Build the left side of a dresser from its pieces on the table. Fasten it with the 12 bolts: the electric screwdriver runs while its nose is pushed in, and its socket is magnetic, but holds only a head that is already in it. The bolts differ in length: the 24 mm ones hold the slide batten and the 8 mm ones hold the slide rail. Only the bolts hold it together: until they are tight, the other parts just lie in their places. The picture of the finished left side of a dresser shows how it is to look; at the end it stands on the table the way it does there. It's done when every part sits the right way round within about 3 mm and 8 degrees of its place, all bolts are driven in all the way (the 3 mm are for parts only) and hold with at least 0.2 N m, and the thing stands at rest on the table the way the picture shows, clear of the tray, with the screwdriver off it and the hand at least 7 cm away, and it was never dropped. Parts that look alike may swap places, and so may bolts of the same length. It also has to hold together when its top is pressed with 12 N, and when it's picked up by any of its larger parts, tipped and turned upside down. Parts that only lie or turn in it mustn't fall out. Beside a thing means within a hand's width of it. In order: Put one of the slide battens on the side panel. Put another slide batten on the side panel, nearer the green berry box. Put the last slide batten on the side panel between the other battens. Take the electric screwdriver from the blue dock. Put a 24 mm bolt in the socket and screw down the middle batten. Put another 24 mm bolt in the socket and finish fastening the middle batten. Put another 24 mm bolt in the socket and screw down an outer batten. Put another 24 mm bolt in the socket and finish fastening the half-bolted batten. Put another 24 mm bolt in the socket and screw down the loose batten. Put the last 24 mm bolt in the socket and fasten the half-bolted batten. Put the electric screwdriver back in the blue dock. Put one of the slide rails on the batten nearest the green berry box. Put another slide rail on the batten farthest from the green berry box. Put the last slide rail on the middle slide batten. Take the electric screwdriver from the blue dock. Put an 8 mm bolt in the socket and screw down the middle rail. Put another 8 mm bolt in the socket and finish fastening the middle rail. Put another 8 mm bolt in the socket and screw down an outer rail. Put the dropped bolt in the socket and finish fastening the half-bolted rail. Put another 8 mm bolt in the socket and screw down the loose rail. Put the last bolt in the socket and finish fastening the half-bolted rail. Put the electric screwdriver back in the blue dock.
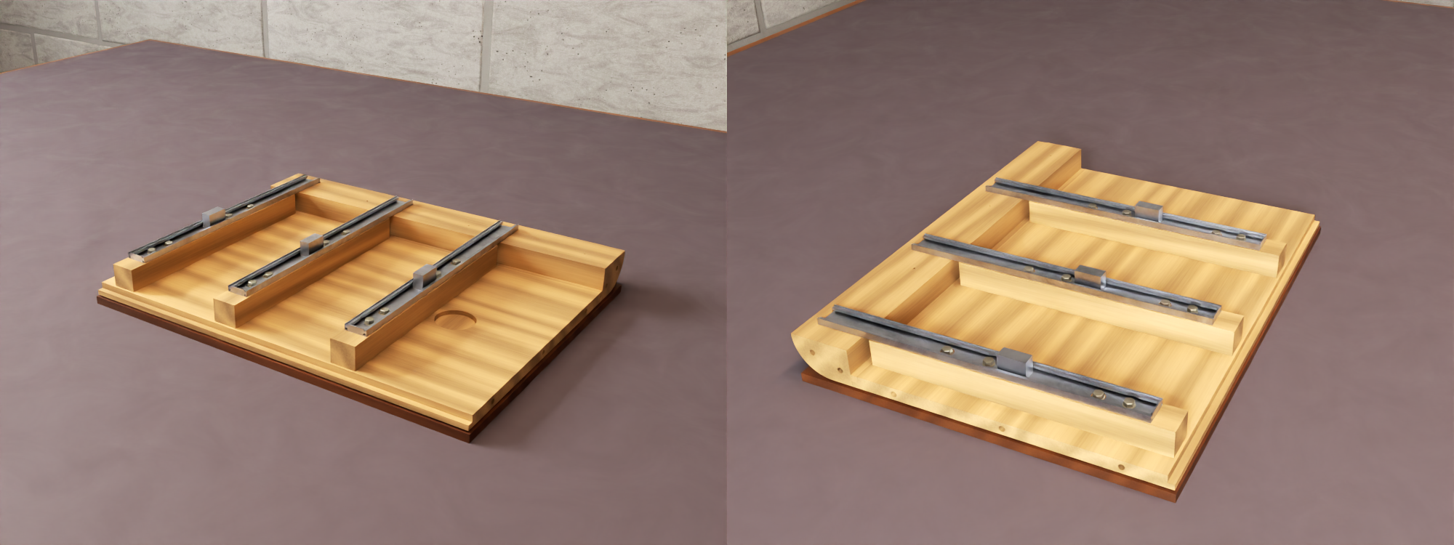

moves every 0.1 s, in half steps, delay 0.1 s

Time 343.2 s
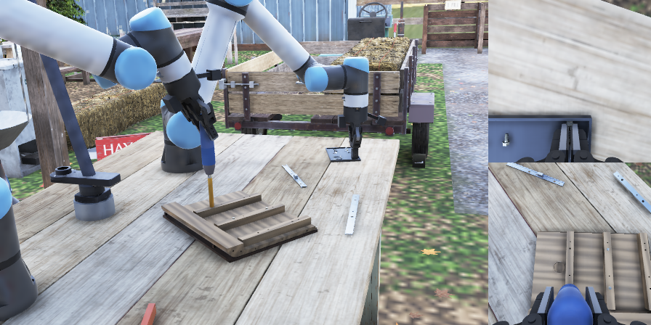C517 R471581559536590524556499417032 L581631667499600500495500400002

hold
hold
hold
hold
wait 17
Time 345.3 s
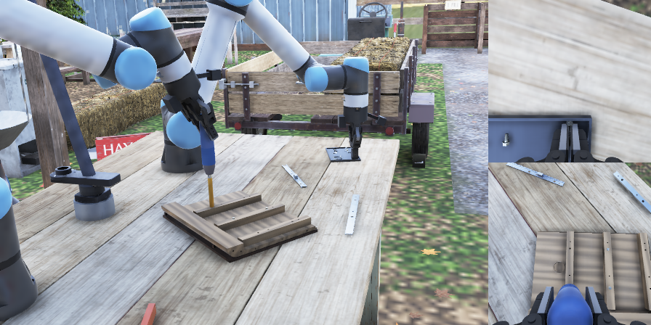C517 R471581559536590524556499417032 L581631667499600500495500400002

hold
hold
hold
hold
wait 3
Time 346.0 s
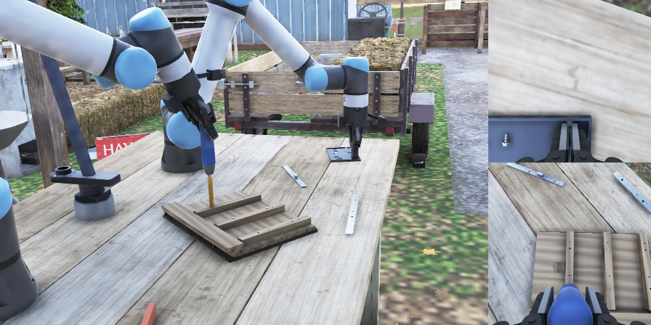C517 R471581559536590524556499417032 L581631667499600500495500400002

hold
hold
hold
hold
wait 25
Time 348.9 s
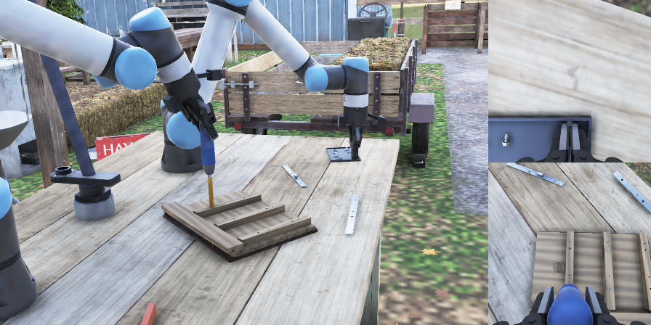C517 R471581559536590524556499417032 L581631667499600500495500400002

hold
hold
hold
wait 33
R500502498 L500498500
